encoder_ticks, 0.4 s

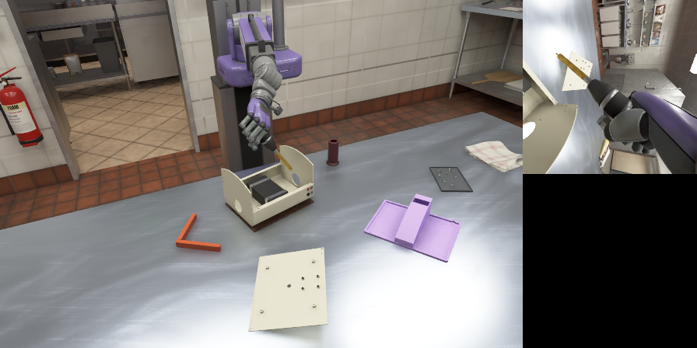R joints 13 85 72 -46 -33 -4, 722 -254 249, 13 -74 -66, 99 6 12, 0, tips 36 65 101, 19 32 75, 5 29 74, -8 26 68, -21 28 64. Torso joints 692. Base. Camera 1576 -480 711, -81 26 -53, 34 94 -6
2195,3011,72,1530,1673,2007,0,36,65,101,19,32,75,5,29,74,-8,26,68,-21,28,64,692,0,0,2048

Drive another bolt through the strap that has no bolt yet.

2190,2996,98,1384,1682,1876,0,34,72,97,20,31,52,6,29,73,-7,28,56,-17,29,59,692,0,0,2048
